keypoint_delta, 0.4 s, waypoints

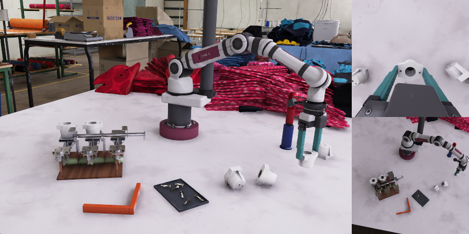R 436 416 966, 1 100 -1, -87 1 -49, 63. Camera 495, 1 30 95, 100 -3 0

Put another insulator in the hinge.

R380445445488500491507499510
